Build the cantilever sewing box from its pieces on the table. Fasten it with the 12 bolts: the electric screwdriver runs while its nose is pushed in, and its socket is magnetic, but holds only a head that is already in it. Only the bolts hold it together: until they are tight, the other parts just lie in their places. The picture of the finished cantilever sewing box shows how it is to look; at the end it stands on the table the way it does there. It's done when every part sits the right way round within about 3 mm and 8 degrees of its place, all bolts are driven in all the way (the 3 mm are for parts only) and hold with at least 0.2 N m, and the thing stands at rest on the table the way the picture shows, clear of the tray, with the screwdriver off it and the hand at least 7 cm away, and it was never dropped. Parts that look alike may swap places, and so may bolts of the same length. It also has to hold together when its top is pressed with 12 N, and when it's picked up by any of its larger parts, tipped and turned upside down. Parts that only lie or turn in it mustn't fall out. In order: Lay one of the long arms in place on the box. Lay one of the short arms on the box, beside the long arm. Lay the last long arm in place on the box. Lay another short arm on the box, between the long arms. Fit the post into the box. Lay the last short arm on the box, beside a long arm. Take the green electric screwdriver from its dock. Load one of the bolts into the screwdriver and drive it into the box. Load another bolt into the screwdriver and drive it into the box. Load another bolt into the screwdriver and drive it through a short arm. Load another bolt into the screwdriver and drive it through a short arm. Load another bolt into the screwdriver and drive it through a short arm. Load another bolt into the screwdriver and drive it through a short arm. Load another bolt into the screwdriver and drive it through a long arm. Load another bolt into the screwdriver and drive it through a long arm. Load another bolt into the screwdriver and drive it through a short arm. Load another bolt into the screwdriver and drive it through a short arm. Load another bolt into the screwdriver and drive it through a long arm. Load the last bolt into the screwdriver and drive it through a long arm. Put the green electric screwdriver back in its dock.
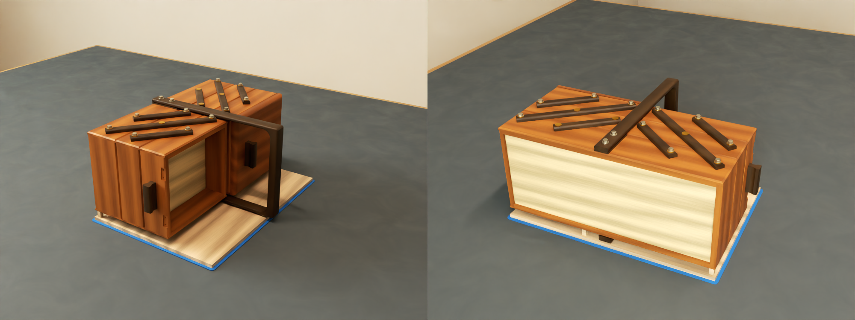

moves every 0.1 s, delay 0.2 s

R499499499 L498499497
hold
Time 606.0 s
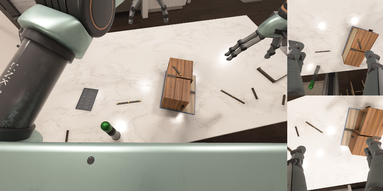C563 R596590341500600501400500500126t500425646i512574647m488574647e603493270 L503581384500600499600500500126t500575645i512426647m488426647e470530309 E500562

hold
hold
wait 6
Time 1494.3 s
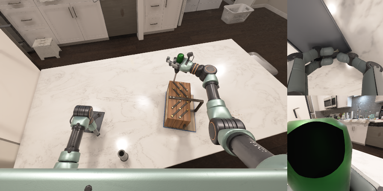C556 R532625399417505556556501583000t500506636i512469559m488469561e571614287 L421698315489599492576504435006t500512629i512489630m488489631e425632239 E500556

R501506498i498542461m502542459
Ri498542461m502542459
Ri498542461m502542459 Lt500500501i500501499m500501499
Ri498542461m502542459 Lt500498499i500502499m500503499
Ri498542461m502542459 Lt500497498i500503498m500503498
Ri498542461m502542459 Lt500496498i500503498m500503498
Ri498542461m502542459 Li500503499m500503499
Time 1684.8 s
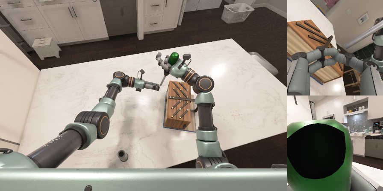C557 R514596369424485564564504577000t500506637i512470559m488469560e558630256 L520642360598517487504427432000t500506628i512496629m488495630e452610291 E500556

Ri496542462m504542460 L501495497
Ri496542462m504542460 L500496498
Ri496542462m504542460 L500497498
Ri496542462m504542460 L500496498
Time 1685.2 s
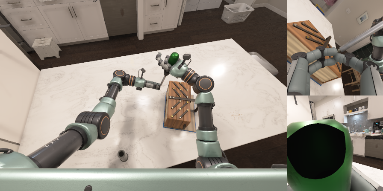C557 R514596369424485564564504577000t500506637i512470559m488469560e558631256 L521640359597517486503427432000t500506628i512496629m488495630e452610290 E500556

Ri496542462m504542460
Ri496542462m504542460 L501499497
Ri496542462m504542460 L500499498
Ri496542462m504542460 L499498500
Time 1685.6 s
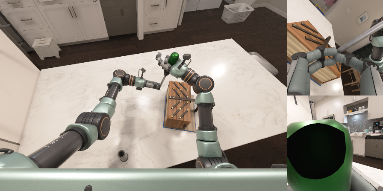C557 R514596369424485564564504577000t500506637i512470559m488469560e558630256 L521640359597517486503427432000t500506628i512496629m488495630e452611290 E500556

Ri496542462m504542460 L498498499
Ri496542462m504542460 L498498497
Ri496542462m504542460 L499498497
Ri496542462m504542460 L501498499
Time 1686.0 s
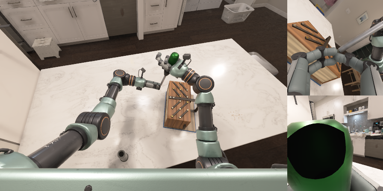C557 R514596369424485563564504577000t500506637i512470559m488469560e558630256 L521640359597517486503427432000t500506628i512496629m488495630e452611290 E500556

Ri496542462m504542460
Ri496542462m504542460 L499498499
Ri496542462m504542460 L499498498
Ri496542462m504542460 L501498498
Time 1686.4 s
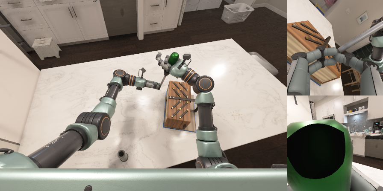C557 R514596369424485563564504577000t500506637i512470559m488469560e558630256 L521640359597517486503427432000t500506628i512496629m488495630e452611290 E500556

Ri496542462m504542460 L501498498
Ri496542462m504542460 L499497499
Rt500508495i496542462m504542460
Ri496542462m504542460
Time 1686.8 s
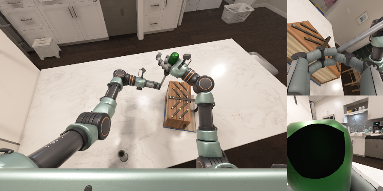C557 R514596369424485563564504577000t500506637i512470559m488469560e558630256 L522639359597517486503427432000t500506628i512496629m488495630e453611290 E500556

Ri496542462m504542460 L500497498
Ri496542462m504542460
Rt500507497i496542462m504542460
Ri496542462m504542460 L500499498
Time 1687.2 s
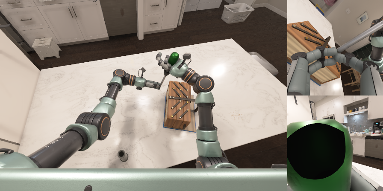C557 R514595369424485563564504577000t500507635i512470559m488469560e558630256 L521639359597517486503427432000t500505628i512496630m488495630e453611290 E500556

Ri496542462m504542460 L500500499
Rt500507497i496542462m504542460 L499502499
Ri496542462m504542460 L498503498
Ri496542462m504542460 L498502498
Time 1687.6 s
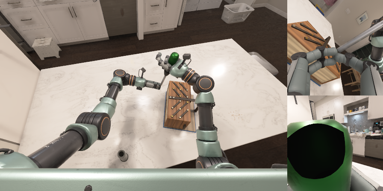C557 R514596369424485563564504577000t500507636i512470559m488469560e558630256 L522639359597517486503427432000t500505628i512496630m488495630e453611290 E500556

Ri496542462m504542460 L499501498
Ri496542462m504542460
Ri496542462m504542460
Rt500507497i496542462m504542460
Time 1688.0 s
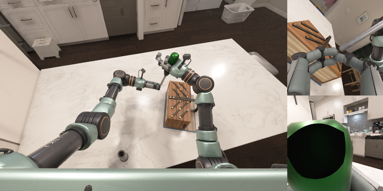C557 R514596369424485563564504577000t500507636i512470559m488469560e558630256 L521641359597517486503427432000t500506628i512496629m488495630e452610290 E500556

Ri496542462m504542460
Ri496542462m504542460
Ri496542462m504542460
Ri496542462m504542460
Rt500507496i496542462m504542460
Ri496542462m504542460
Ri496542462m504542460
Ri496542462m504542460
Ri496542462m504542460
Ri496542462m504542460
Ri496542462m504542460
Ri496542462m504542460
Ri496542462m504542460
Ri496542462m504542460
Ri496542462m504542460
Ri496542462m504542460
Ri496542462m504542460
Ri496542462m504542460
Ri496542462m504542460
Rt500506497i496542462m504542460
Ri496542462m504542460
Ri496542462m504542460
Ri496542462m504542460
Ri496542462m504542460
Ri496542462m504542460
Ri496542462m504542460
Ri496542462m504542460
Ri496542462m504542460
Ri496542462m504542460
Ri496542462m504542460
Ri496542462m504542460
Ri496542462m504542460
Ri496542462m504542460
Ri496542462m504542460
Rt500507497i496542462m504542460
Ri496542462m504542460
Ri496542462m504542460
Ri496542462m504542460
Ri496542462m504542460
Ri496542462m504542460
Ri496542462m504542460
Ri496542462m504542460
Ri496542462m504542460
Ri496542462m504542460
Ri496542462m504542460
Ri496542462m504542460
Ri496542462m504542460
Ri496542462m504542460
Ri496542462m504542460 Lt500501500i500499500m500499500
Ri496542462m504542460 Lt500505501i500495501m500495501
Ri496542462m504542460 Lt500509502i500491501m500491501
Ri496542462m504542460 Lt500509501i500491501m500491501
Rt500508496i496542462m504542460
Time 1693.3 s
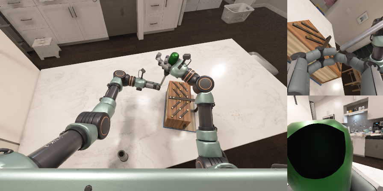C557 R514596369424485563564504577000t500506636i512470559m488469560e558630256 L521641359597517486503427432000t500508629i512493630m488493630e452610290 E500556

Ri496542462m504542460
Ri496542462m504542460 Lm500499500
Ri496542462m504542460
Ri496542462m504542460 L499500498
R499497498i496542462m504542460 L499501499
